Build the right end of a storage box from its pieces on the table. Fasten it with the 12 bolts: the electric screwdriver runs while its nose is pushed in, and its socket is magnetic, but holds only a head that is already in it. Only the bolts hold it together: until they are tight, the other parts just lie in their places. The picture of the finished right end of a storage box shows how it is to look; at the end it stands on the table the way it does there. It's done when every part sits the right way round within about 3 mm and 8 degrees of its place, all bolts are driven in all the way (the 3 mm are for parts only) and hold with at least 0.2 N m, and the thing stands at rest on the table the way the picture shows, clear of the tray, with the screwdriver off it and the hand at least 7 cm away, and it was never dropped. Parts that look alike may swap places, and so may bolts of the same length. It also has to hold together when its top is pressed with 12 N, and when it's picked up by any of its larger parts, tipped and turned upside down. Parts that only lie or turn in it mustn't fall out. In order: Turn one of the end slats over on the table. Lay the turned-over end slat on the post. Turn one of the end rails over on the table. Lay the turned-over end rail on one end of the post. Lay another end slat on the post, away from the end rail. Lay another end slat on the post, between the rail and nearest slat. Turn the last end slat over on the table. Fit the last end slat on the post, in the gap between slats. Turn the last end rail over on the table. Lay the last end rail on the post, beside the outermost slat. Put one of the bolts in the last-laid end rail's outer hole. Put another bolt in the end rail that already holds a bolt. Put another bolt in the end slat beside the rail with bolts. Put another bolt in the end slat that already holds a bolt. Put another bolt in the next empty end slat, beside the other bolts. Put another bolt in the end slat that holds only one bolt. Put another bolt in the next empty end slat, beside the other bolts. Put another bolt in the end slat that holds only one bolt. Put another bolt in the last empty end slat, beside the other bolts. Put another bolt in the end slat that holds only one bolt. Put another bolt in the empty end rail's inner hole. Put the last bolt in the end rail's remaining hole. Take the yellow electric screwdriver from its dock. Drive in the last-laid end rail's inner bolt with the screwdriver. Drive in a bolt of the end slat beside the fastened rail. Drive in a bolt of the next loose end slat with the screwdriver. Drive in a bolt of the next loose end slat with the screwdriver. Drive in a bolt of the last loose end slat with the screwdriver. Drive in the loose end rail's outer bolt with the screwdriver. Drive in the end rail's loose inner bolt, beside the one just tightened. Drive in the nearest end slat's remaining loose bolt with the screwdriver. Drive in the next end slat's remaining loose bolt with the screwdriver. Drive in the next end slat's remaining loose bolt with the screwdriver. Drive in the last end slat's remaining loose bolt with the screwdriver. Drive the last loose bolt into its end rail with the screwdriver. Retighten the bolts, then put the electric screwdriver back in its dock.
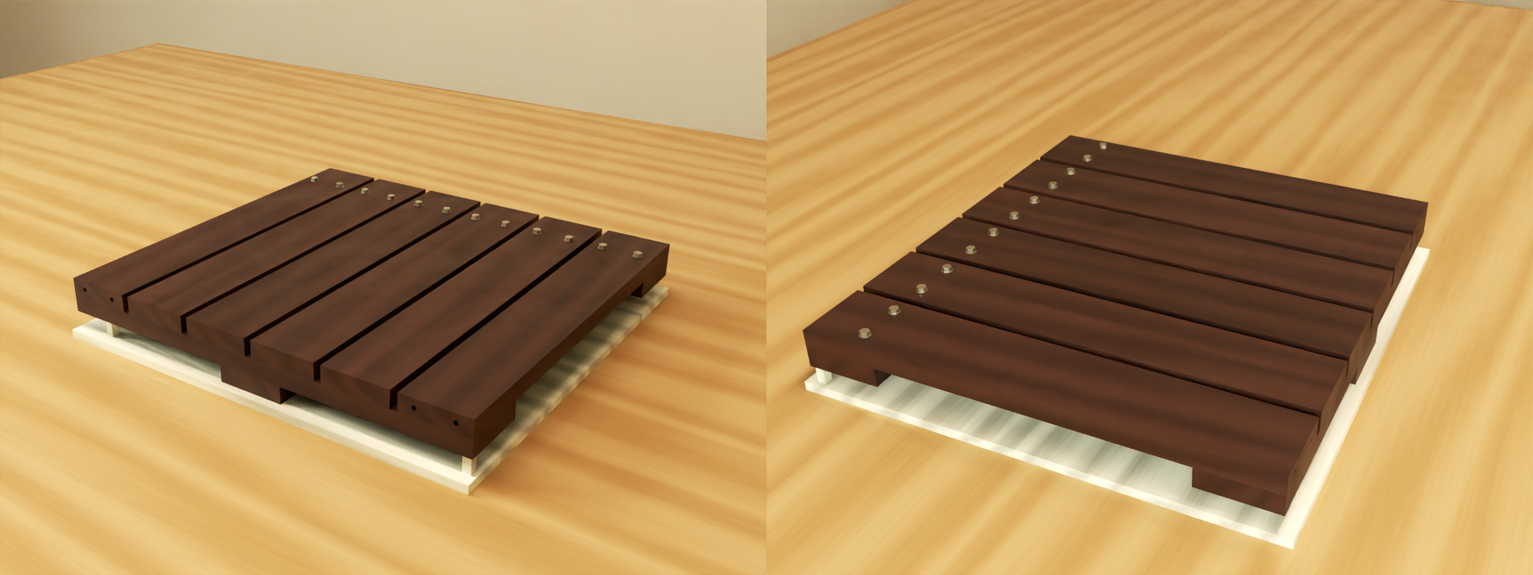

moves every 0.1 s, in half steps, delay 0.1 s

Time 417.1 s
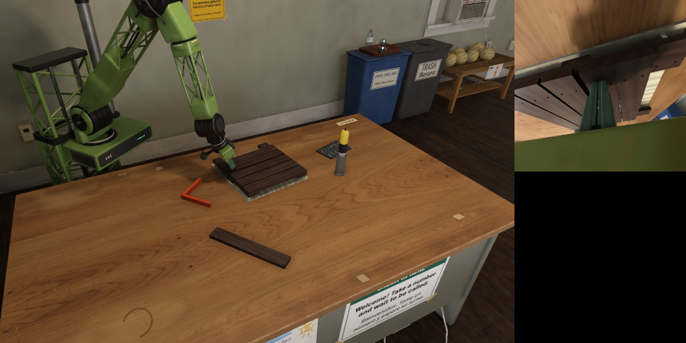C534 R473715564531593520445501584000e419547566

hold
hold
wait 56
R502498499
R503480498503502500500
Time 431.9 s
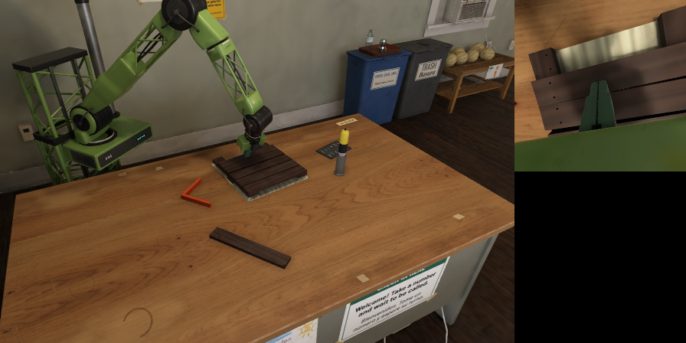C534 R484713585476591535583500556000e437560579

R500510500
R500508500
R500506500
R500506500
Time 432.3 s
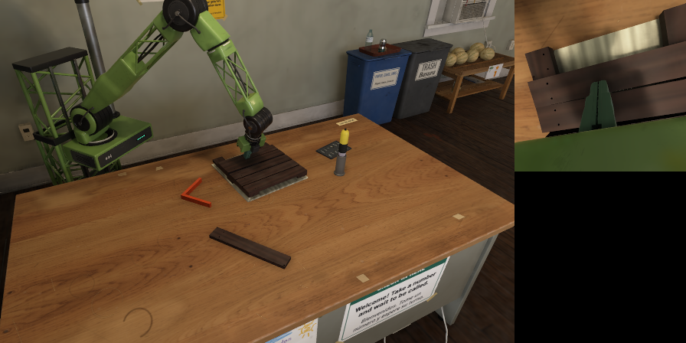C534 R484715585476591535583500555000e438561579

R500506500
R500500500
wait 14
R502502499
hold
hold
R502502499
R503502498
hold
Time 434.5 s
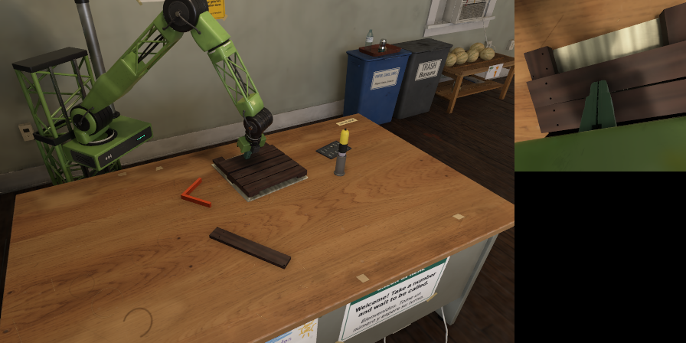C534 R484715585476591535583500556000e438561579

R500502497
R500502497
R502502496
hold
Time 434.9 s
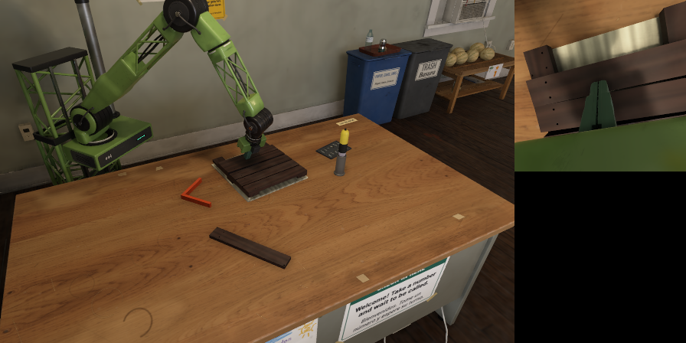C534 R484715585476591535583500556000e438561579

R500500500
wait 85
R502502499
hold
hold
R503502498
hold
hold
R504502495
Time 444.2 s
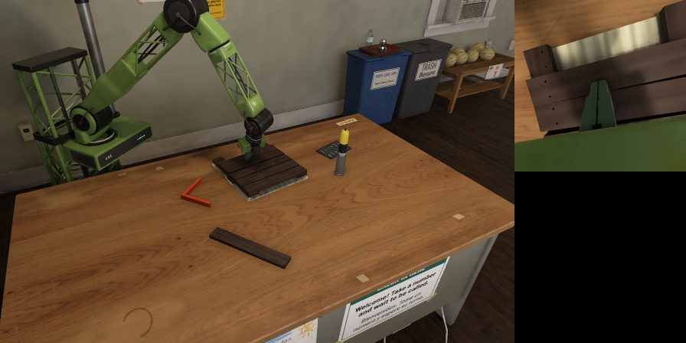C534 R484715585476590535583501556000e438562579

hold
hold
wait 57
R500498500500500500507
R498494501
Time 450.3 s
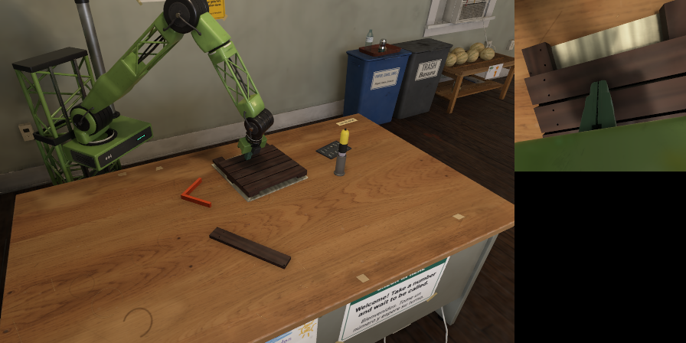C534 R485715584476591535583500556000e438562578

R498488501500500500525
R498478501
R498472501500500500524
R498472501
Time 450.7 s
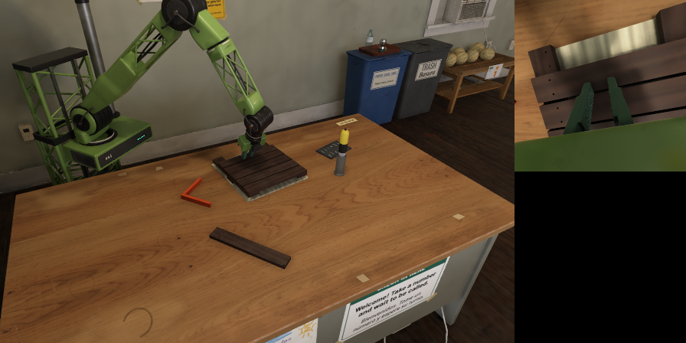C534 R485712584476591535583500556030e437560579

R498478501
R499488498
hold
hold
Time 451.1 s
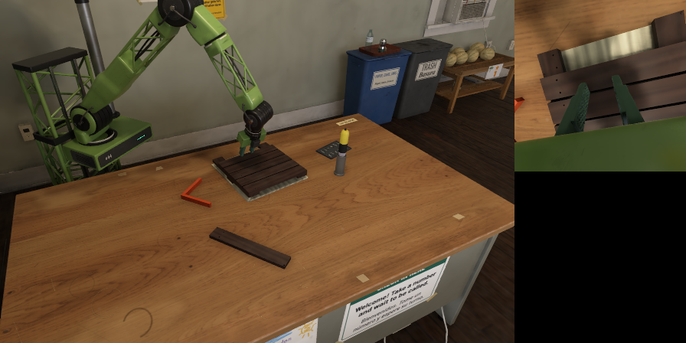C534 R484708584476591535583500556040e434557580

hold
hold
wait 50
R498498494499500498505
R494498475496496498500
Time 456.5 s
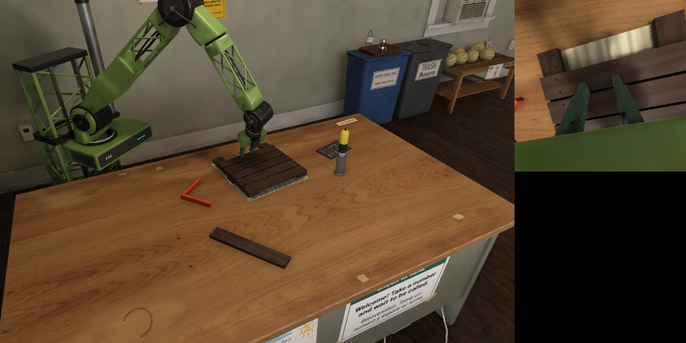C534 R484708584476591535583500556041e434557579

R488498452495494496500
R484498428491490494500
R478498410487488492505
R477500401486488490500
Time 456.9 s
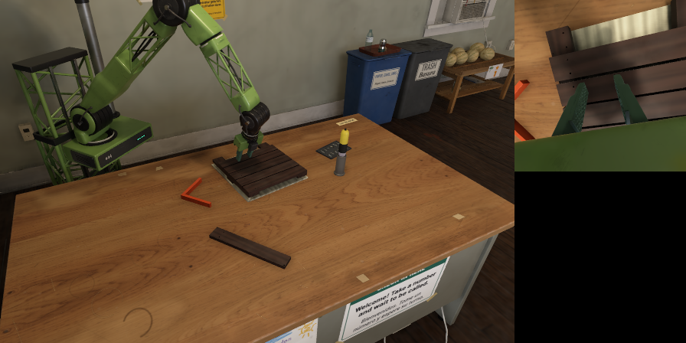C534 R481707572478593529580500560049e431555575

R476500397487486489505
R476498397487486489500
R478498396485486489504
R478498396485486489500
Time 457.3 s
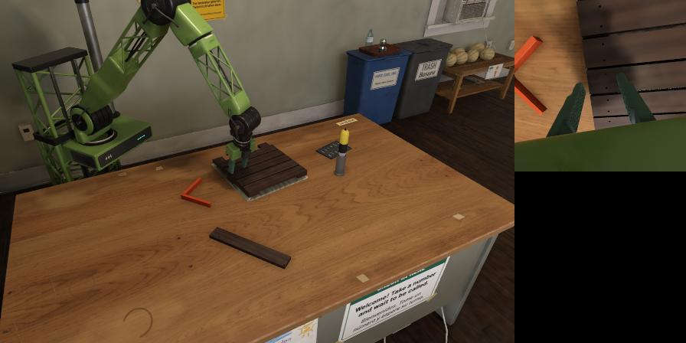C534 R476707549483597518573500568058e425553565

R479498397487486489505
R479498397489486488500
R477498399488488486504
R476498400486488488500
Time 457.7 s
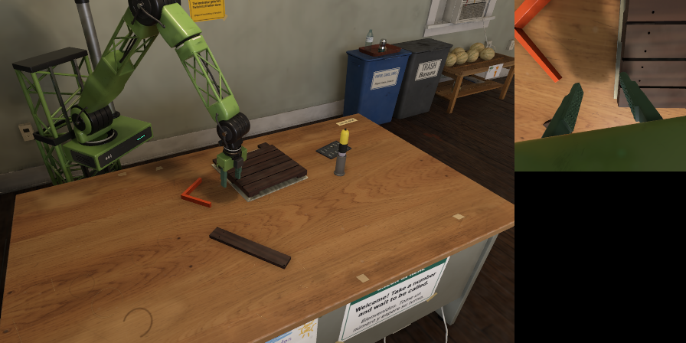C534 R471707526491599508566500575067e418551556

R477498399487486489505
R480496399489486488500
R482496398490486485504
R482496398490486485500
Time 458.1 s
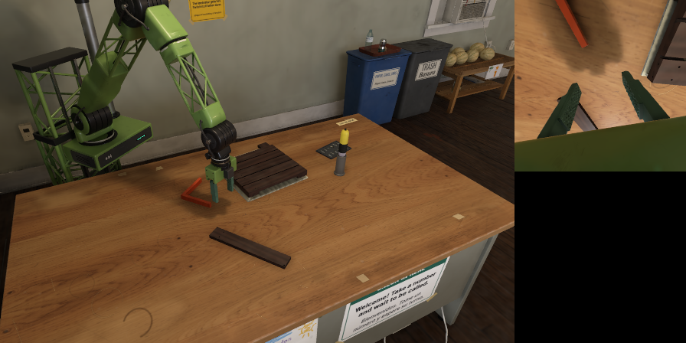C534 R467706504500600499558500581075e411550545

R481496401490488485504
R481496411491488487500
R482496422492490489500
R487498443494492492500
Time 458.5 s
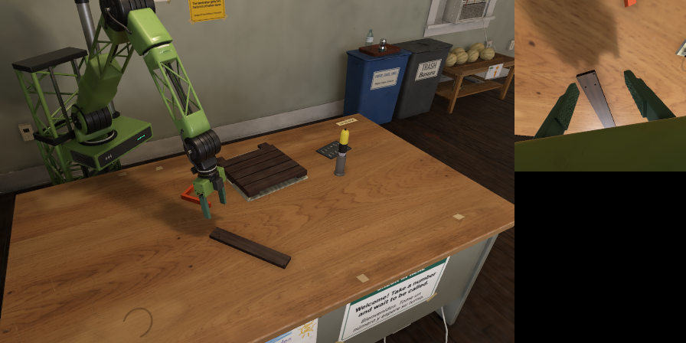C534 R463705483511599493550500587079e403551535

R492500464495496493500
R496500483498498497500
R499500496500500500504
hold
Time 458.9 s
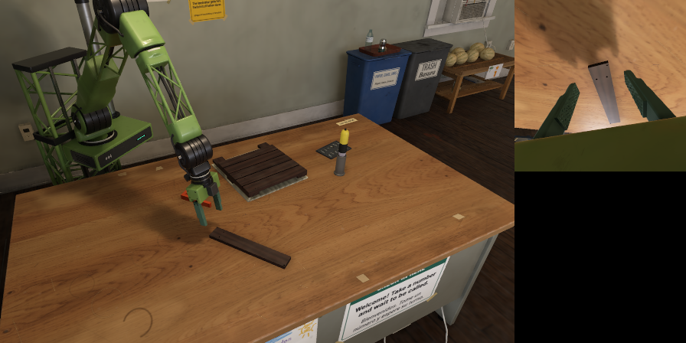C534 R461705476515599492547500588079e400551530

hold
R500500500500500500497
hold
hold
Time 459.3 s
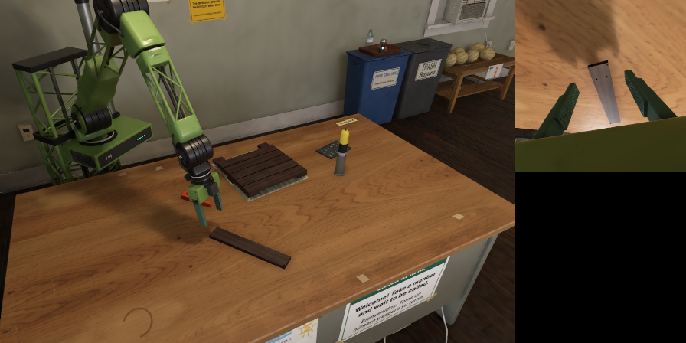C534 R461705476514599492547500588080e400551530

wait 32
B501501498
B504505493
B508511487
B512516481
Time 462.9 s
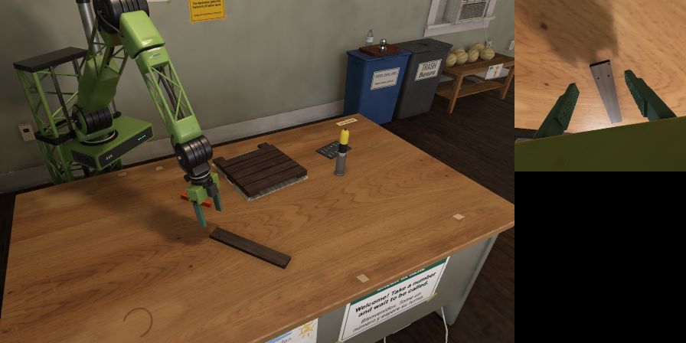C534 R460705475514599491549500587080e400551529

B515521476
B518527470
B521532465
B523536460
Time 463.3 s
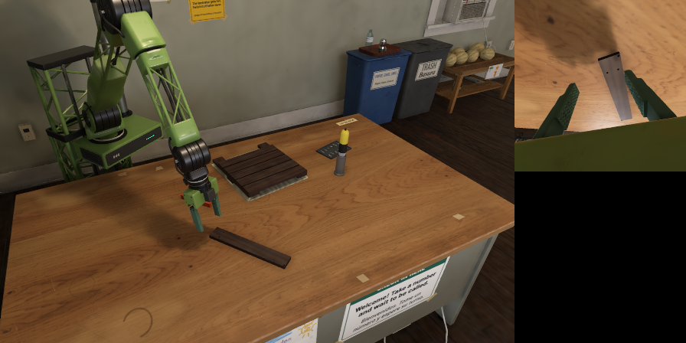C534 R459705468514599490555500583080e403551527

B524541456
B525547452
B526552449
B525556446
